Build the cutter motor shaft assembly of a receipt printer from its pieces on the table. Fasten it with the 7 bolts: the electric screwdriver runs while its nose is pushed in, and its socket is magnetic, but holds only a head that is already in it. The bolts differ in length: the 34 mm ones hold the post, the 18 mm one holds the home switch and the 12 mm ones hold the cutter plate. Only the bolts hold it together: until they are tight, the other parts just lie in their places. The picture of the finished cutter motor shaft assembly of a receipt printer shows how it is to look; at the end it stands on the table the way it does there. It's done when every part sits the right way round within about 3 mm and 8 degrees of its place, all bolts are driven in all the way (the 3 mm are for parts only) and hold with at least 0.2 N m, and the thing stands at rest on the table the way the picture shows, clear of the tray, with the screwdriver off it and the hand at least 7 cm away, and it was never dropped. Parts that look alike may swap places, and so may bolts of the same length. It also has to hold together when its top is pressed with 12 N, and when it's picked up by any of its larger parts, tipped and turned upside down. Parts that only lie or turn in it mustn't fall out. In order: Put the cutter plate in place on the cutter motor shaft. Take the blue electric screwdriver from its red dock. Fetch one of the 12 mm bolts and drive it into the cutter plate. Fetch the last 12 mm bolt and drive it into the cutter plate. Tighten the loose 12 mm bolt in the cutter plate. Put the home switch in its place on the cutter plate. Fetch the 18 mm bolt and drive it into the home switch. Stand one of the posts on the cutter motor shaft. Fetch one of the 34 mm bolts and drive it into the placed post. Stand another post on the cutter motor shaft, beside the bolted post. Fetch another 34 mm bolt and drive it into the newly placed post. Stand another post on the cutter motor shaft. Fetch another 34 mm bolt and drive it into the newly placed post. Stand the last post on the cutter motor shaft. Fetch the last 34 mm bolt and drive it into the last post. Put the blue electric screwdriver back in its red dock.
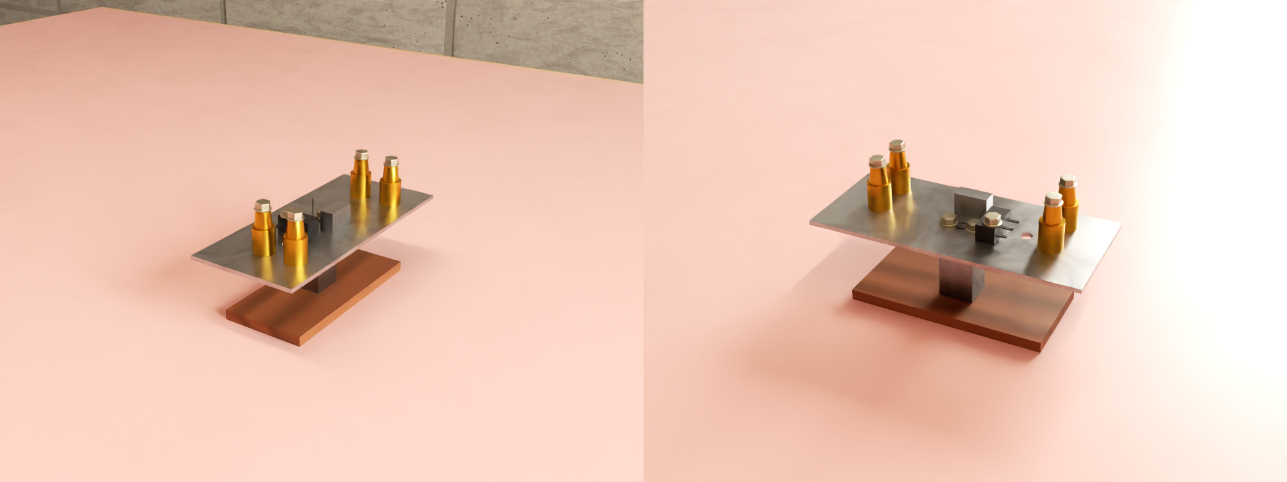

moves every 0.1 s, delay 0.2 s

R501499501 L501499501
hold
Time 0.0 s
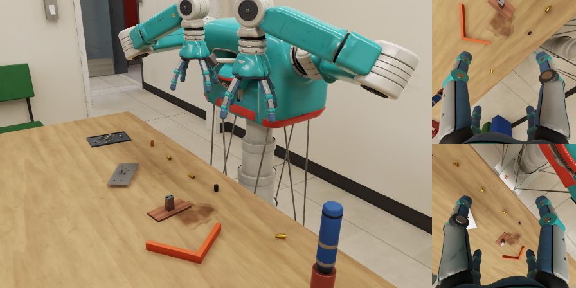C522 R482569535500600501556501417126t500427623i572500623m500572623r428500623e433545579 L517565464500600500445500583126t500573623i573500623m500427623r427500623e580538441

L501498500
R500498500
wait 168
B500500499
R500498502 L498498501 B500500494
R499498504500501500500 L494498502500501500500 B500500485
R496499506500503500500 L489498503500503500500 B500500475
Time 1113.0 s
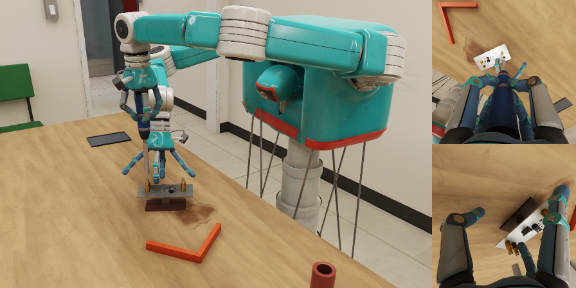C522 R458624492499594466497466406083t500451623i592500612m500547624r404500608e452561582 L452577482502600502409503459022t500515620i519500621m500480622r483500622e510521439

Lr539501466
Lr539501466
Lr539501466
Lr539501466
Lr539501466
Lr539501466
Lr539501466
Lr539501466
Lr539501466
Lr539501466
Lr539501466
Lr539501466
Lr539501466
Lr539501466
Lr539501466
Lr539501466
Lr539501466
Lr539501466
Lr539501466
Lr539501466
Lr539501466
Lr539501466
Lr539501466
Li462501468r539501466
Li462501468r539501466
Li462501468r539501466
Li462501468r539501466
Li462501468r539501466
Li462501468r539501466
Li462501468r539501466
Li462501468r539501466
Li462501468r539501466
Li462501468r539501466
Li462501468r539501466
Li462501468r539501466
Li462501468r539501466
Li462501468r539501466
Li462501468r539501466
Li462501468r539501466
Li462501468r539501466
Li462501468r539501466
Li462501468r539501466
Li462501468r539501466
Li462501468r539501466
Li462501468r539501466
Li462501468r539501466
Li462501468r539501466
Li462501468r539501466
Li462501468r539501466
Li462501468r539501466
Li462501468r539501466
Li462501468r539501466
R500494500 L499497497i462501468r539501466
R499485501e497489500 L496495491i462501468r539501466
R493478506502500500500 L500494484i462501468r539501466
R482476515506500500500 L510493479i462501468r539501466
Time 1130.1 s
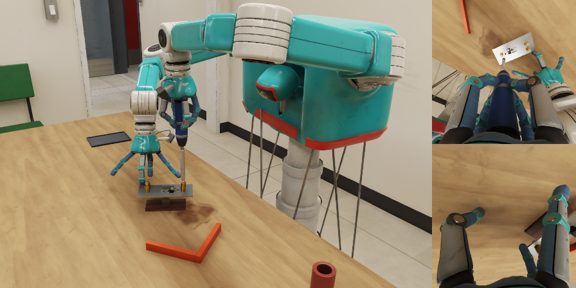C522 R448629500500598479496479402085t500451623i592500612m500549623r404500608e451560583 L475582483502600502409503459022t500515620i519500621m500480622r483500622e516520424

L501503500500500500500i462502468r539502466
Li462502468r539502466
Li462502468r539502466
Li462502468r539502466
Li462502468r539502466
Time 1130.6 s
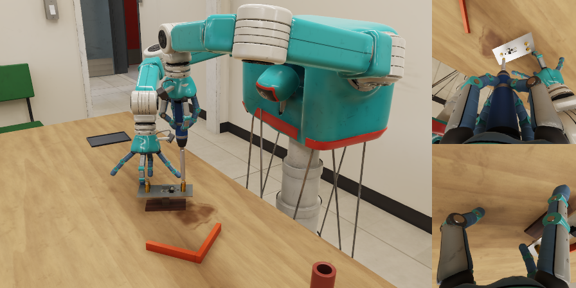C522 R448629500500598479496479402085t500451623i592500612m500549623r404500608e451560583 L475582483502600503409503459022t500515620i519500621m500480622r483500622e516520424

Li462502468r539502466
L501503500i462502468r539502466
L501502500i462502468r539502466
L501500500i462502468r539502466
L501499500i462502468r539502466
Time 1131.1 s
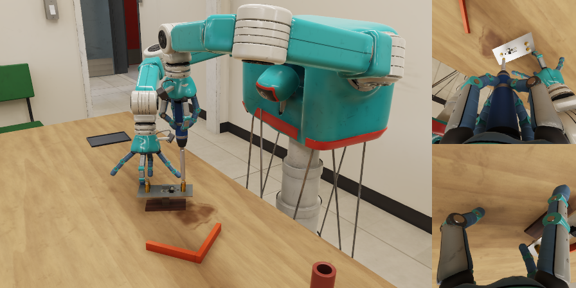C522 R448629500500598479496479402085t500451623i592500612m500549623r404500608e451560583 L475582483502600503409503459022t500515620i519500621m500480622r483500622e516520424

L501499500i462502468r539502466
L500503500i462502468r539502466
L500512500i462502468r539502466
L501516500i462502468r539502466
L501515500i462500469m500539468
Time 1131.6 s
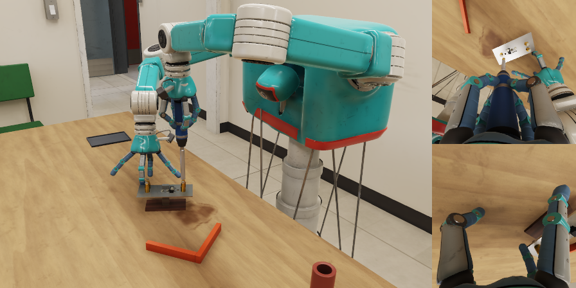C522 R448629500500598479496479402085t500451623i592500612m500549623r404500608e451560583 L475583483502600502409503459022t500515620i519500621m500480622r483500622e516520424

L500512499r538500467
L500505499
L501500499
L501499500
hold
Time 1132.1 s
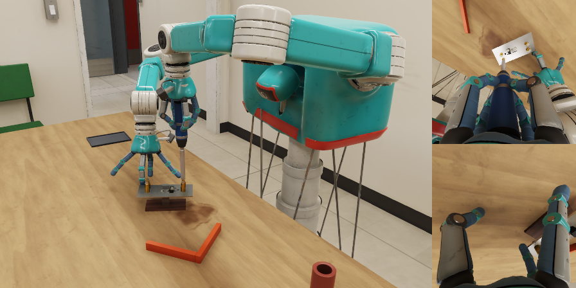C522 R448629500500598479496479402085t500451623i592500612m500549623r404500608e451560583 L475583484502600502409503459022t500515620i519500621m500480621r483500622e516520424

hold
hold
hold
hold
hold
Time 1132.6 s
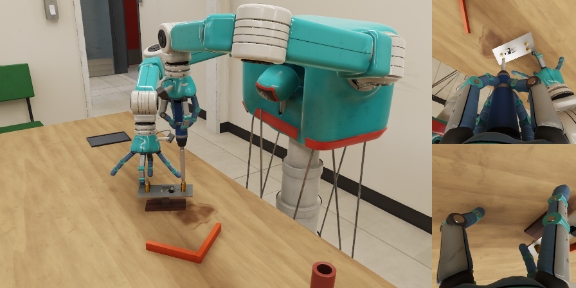C522 R448629500500598479496479402085t500451623i592500612m500549623r404500608e451560583 L475582484502600502409503459022t500515620i519500621m500480621r483500622e516520424

hold
hold
hold
hold
hold
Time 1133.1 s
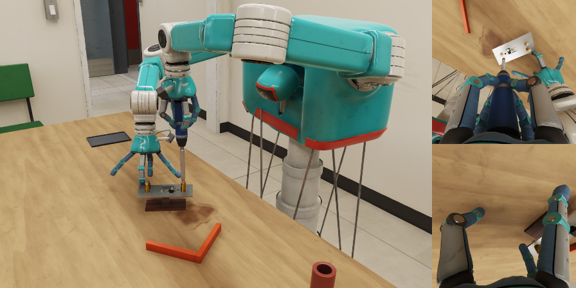C522 R448629500500598479496479402085t500451623i592500612m500549623r404500608e451560583 L475582484502600502409503459022t500515620i519500621m500480621r483500622e516520424

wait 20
R501498502 L501500500
R500498504 L501497499
R500493503 L501497499
R501484501 Lr539500466
R511478496498500500500
R526478488494500500500
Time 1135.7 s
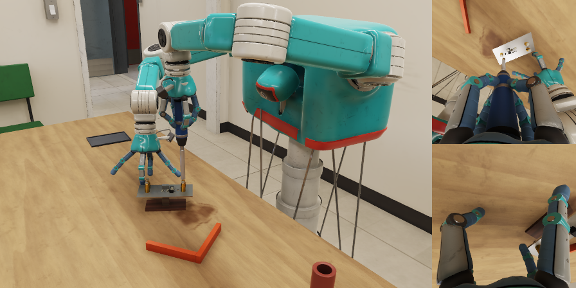C522 R448628501500598479496479402085t500451623i592500612m500549623r404500608e451559584 L475582483502600502409503459022t500515620i519500621m500480622r483500622e516520424

R535485483493500501500
R535495482493500500500e501504491
R526502487494500500500
R514506494
R507505498
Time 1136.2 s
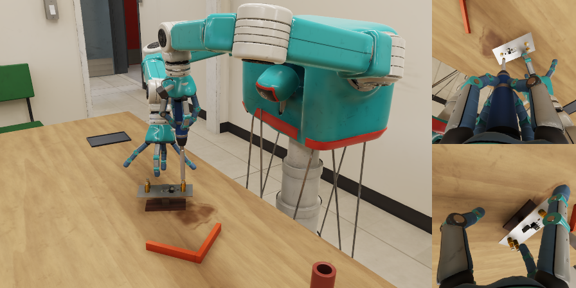C522 R461620494500595470496470405085t500451623i592500612m500549623r404500608e451558582 L475582483502600503409503459022t500515620i519500621m500480622r483500622e516520424

hold
hold
hold
hold
hold
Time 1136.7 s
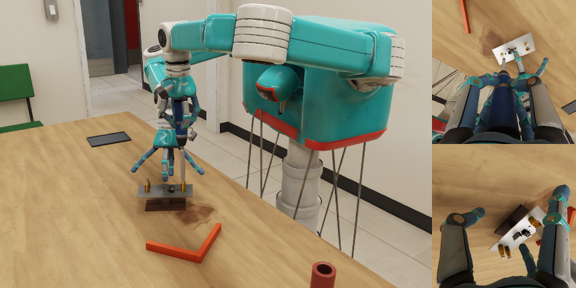C522 R464622492500594467496467406085t500451623i592500612m500549623r404500608e451560581 L475582483502600503409503459022t500515620i519500621m500480622r483500622e516520424

hold
hold
hold
hold
hold
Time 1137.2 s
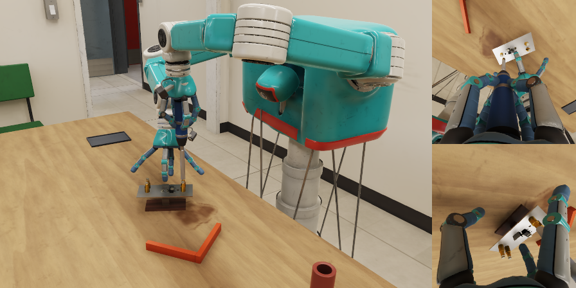C522 R464622493500594467496467406085t500451623i592500612m500549623r404500608e451560581 L475582483502600503409503459022t500515620i519500621m500480622r483500622e516520424

hold
hold
hold
hold
hold
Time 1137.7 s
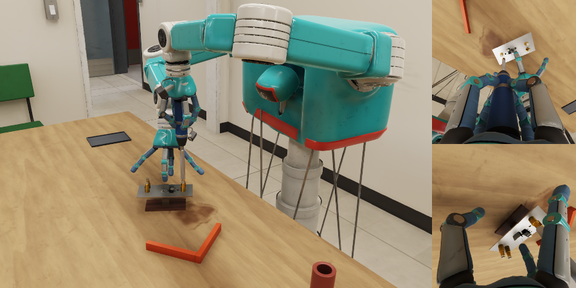C522 R464622493500595467496467406085t500451623i592500612m500549623r404500608e451560581 L475582483502600503409503459022t500515620i519500621m500480622r483500622e516520424

hold
R500503500499500500500
R500508500
R501509500
R501506500
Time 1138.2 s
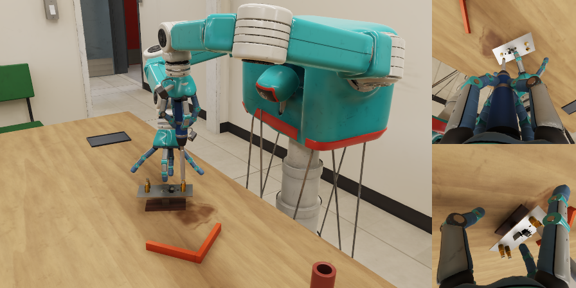C522 R464623492500594467496467406085t500451623i592500612m500549623r404500608e451561581 L475582483502600503409503459022t500515620i519500621m500480622r483500622e516520424

R501503500
hold
hold
hold
Rm500499501
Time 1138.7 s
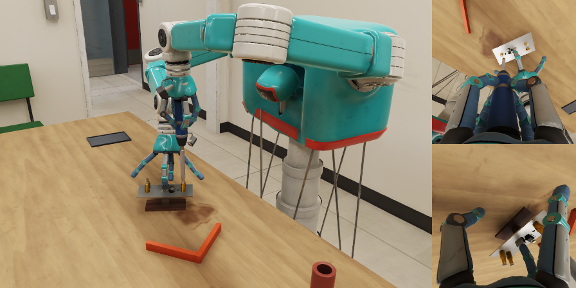C522 R464626492499594466496466406086t500451623i592500612m500550623r404500608e452563581 L475582483502600503409503459022t500515620i519500621m500480622r483500622e516520424

hold
L501497501
L501494501
L500492500
L500490500
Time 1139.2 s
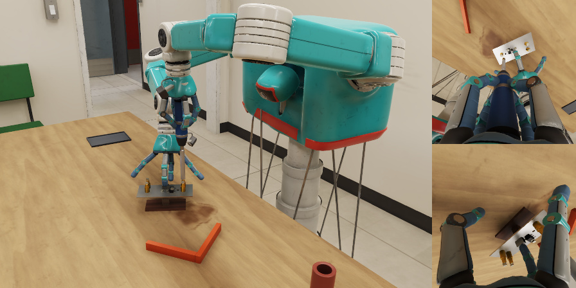C522 R464626492499594466496466406086t500451623i592500612m500550623r404500608e452563581 L475582483502600502409503459022t500515620i519500621m500480622r483500622e516520424

Rm500498501 L501490500
L500492500
L500492500
Rm500498501 L501492500
L501493500
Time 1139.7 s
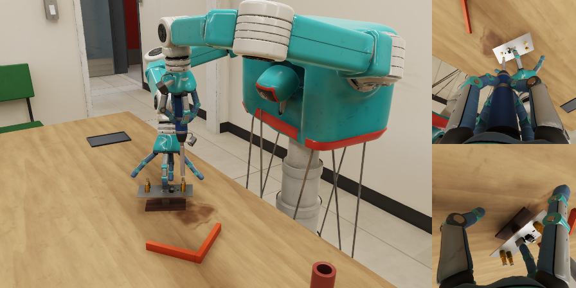C522 R464626492499594466496466406086t500451623i592500612m500550623r404500608e452563581 L475579483502600503409503459022t500515620i519500621m500480622r483500622e517518424

L501494500
Rm500498501
hold
hold
hold
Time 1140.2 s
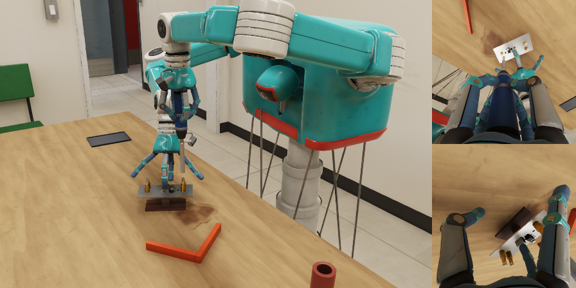C522 R464626492499594465496466406086t500451623i592500612m500550623r404500608e452563581 L475577483502600502409503459022t500515620i519500621m500480622r483500622e517517424

hold
hold
Rm500497501
hold
hold
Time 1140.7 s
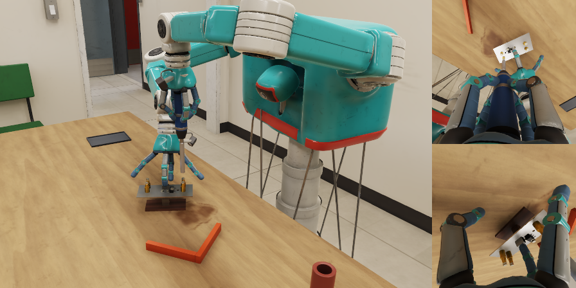C522 R464626492499594465496465406086t500451623i592500612m500550623r404500608e452563581 L475577483502600502409503459022t500515620i519500621m500480622r483500622e517517424

hold
hold
hold
hold
hold
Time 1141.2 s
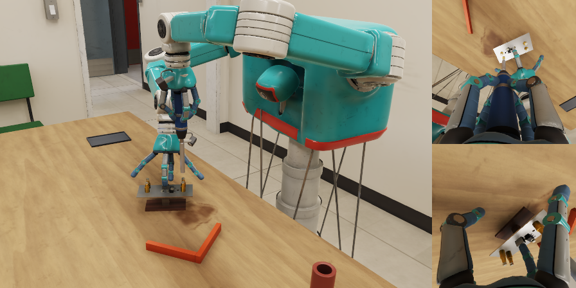C522 R464626492499594465496465406086t500451623i592500612m500550623r404500608e452563581 L475577483502600503409503459022t500515620i519500621m500480622r483500622e517517424

Rm500498500
hold
hold
hold
hold
